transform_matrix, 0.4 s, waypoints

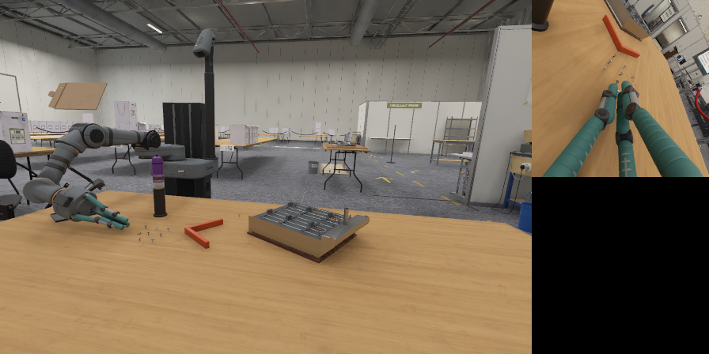R 665 190 790, 0 96 -29, -1 29 96, 10. Base. Camera 1300 749 1086, -96 -18 -19, -19 98 2
matrix: -1.000 -0.007 0.002 0.665 0.000 0.292 0.957 0.190 -0.007 0.957 -0.292 0.790; gripper: 0.010
base: 0.000 0.000 0.000

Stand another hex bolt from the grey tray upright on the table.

matrix: -1.000 -0.006 0.002 0.665 0.000 0.268 0.963 0.190 -0.006 0.963 -0.268 0.781; gripper: 0.009
